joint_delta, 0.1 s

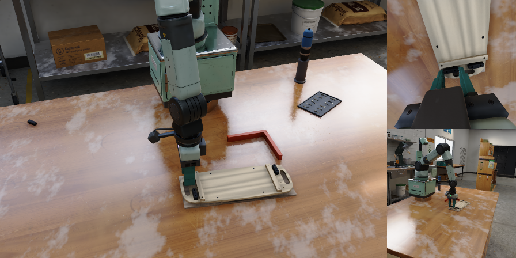R joints 22 55 10 113 -34 15 -65, 412 -136 794, 0 0 -100, 99 -15 0, 36. Camera 1178 -361 1541, -77 24 -59, 30 95 0

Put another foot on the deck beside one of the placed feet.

R499503498499499498501493
